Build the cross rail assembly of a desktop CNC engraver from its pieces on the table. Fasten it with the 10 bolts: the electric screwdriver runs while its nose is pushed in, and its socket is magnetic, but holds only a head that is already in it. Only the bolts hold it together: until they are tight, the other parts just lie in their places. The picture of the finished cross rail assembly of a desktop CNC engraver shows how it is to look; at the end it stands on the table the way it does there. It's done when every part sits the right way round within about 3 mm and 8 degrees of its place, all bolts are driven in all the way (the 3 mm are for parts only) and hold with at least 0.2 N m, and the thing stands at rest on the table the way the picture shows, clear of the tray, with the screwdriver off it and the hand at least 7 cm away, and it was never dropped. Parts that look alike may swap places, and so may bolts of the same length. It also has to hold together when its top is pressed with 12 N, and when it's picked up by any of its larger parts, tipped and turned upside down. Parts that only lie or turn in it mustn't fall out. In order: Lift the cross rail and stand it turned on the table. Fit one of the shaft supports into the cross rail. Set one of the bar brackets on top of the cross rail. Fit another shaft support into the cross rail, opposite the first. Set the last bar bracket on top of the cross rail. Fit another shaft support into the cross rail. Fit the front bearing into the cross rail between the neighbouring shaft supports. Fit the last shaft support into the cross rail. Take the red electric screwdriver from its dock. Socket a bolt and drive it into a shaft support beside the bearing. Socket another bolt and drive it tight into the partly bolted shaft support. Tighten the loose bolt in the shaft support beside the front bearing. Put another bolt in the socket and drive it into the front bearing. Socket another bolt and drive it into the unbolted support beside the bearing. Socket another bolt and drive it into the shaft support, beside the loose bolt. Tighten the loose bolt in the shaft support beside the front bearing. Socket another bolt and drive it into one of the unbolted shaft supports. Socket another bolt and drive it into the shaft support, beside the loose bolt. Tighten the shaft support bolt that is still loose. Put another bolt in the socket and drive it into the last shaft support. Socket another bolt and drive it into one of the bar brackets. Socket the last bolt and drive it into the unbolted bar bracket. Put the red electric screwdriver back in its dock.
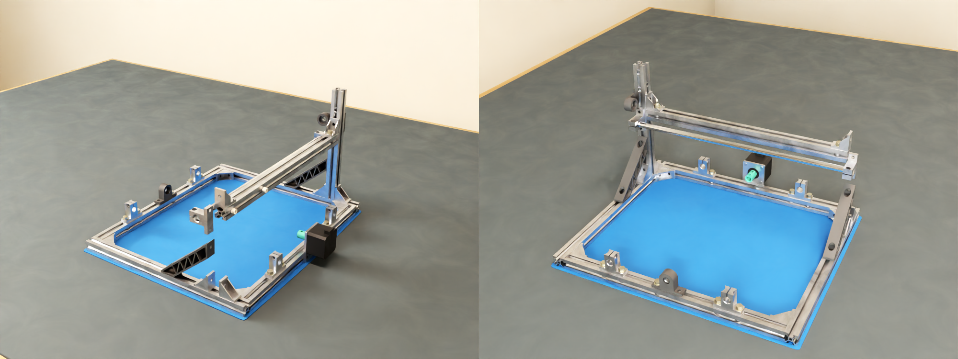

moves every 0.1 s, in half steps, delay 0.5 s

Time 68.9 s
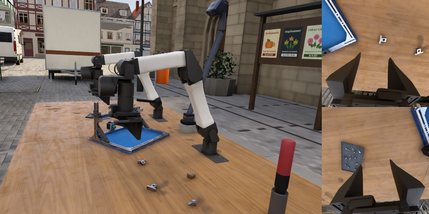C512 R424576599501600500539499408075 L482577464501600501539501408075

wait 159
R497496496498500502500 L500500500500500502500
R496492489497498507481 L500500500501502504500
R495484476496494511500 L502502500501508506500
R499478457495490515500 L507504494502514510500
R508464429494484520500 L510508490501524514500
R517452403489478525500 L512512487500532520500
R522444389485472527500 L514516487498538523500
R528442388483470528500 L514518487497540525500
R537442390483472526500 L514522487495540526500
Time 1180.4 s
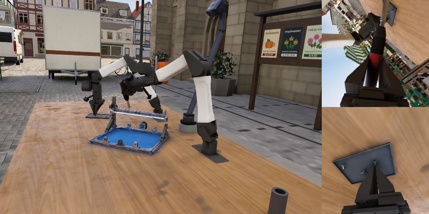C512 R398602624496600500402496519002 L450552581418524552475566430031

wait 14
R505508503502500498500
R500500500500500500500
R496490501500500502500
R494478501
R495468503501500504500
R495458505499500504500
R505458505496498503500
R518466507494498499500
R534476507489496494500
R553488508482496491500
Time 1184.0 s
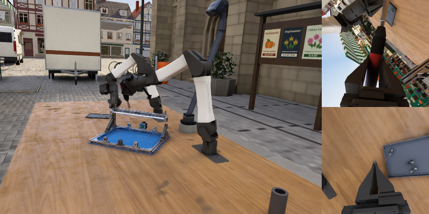C512 R434596624514589457402518507002 L450552581418524552475566430031

R558466462459512510500
R545464462467510511500
R533466463475508507500
R518470470
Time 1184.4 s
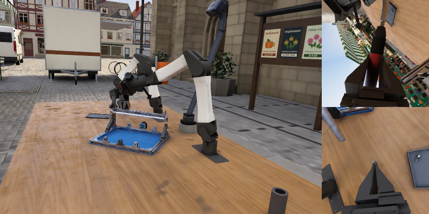C512 R449593617512574434402519504002 L450552581418524552475566430031

R508478478
R503484483
hold
R503494493498502498500
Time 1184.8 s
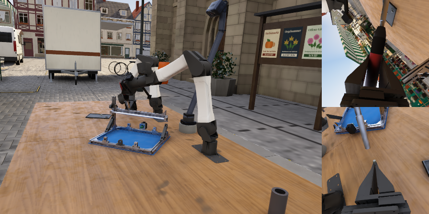C512 R457588611505560420401515505002 L450552581418524552475566430031

hold
hold
hold
hold
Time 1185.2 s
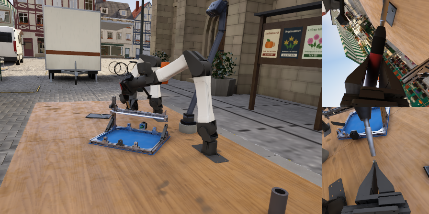C512 R458586609503558419401514506002 L450552581418524552475566430031

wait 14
R499494496
R493492495498500502500 L490420510
R488488492501500504500
R490486492
R492486491500502502500 L489420508
R492484491498502502500 L492426510518502519500
R494486489496502501500 L492430512
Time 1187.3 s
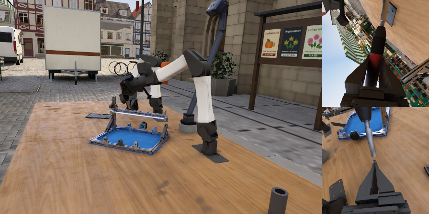C512 R458585608504558418401515506002 L450552582418524552474566430031

R496490491 L497428517518504517500
R498494490496502501500 L497428517518504517500
L498426519520504516500
R500494490494502501500 L500424520522506516500
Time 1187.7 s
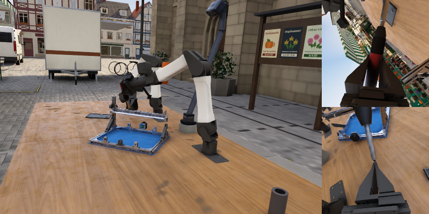C512 R457584607503558419401515507002 L450552581418524552475566430031

R500492490 L500428522
R500490490 L503432524521508514500
R498486492500500500500 L505438524519508513500
R499482494506500499500 L505444525
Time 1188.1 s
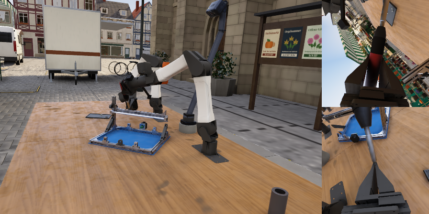C512 R457584606503558419401515507002 L450552582418524553474566430031

R497482495510498500500 L505444525518508511500
R497482495512498500500
R497482495510498500500
R497482495510500500500
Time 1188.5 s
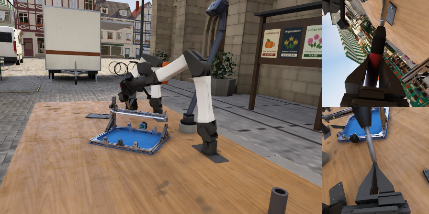C512 R457584606503558419401515507002 L450552582418524553474566430031

R497482495510500500500
R497482495510500500500
hold
hold
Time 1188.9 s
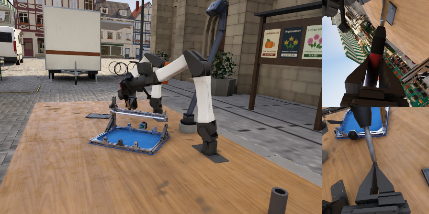C512 R457584606504566425401514507002 L450552582418524553474566430031

hold
hold
hold
hold
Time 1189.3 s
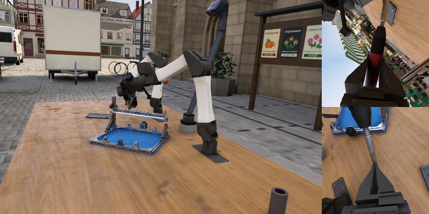C512 R456583606505572431401514507002 L450552582418524553474566430031

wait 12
R496480491492502502500 L509456525514510509500
R493476487488504500500 L515478525509510504500
R491466484482504502500 L526506529504514497500
R489450476474506503500 L540540539498520488500
R486438470468508502500 L553568542492524479500
R485428468462510504500 L566592544488528472500
L566594542
R484440473468510504500 L555576540491522477500
R485454477475508505500 L541554532495518485500
R488464480480506504500 L532528528500514490500
R493476485486504503500 L521500522506510499500
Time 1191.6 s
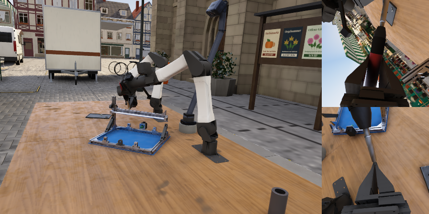C512 R457583606506571430401515507002 L451553582419524553473566430031

R496486489493502504500 L511472514509508506500
R496492493495502503500 L504456511512506510500
R498492492 L505454513512506510500
R498492492494502501500
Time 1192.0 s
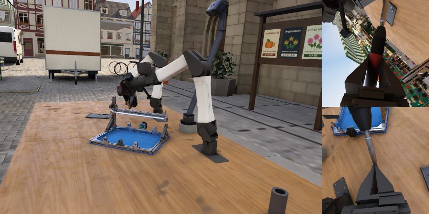C512 R457583606505571430401515507001 L451552582419524553474566430031

hold
L507454513
hold
hold
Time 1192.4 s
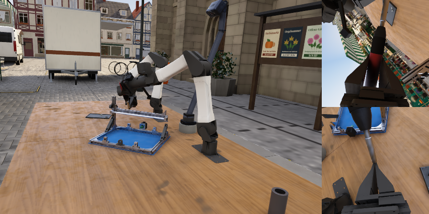C512 R456583606505572430401514507002 L450552582418524553474566430031

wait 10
R498492492494502501514 L505450513513504512500
R499496496498500500511 L500436510515502515500
R500500498500500500500 L495424507518500519500
R500502500 L495422507518500521500
L496422509
hold
hold
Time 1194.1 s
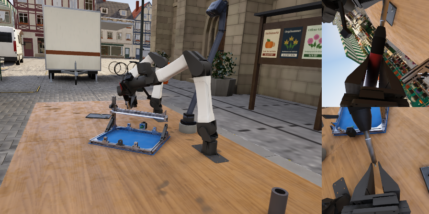C512 R456583606505571430401514507014 L450552582418523553474566430031

hold
hold
hold
hold
hold
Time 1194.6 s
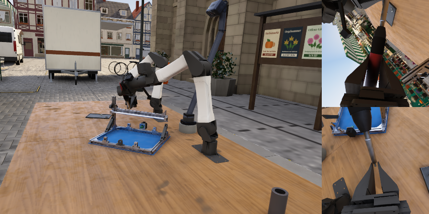C512 R456583606505571430401514508013 L450552581418524553474566430031

hold
hold
hold
hold
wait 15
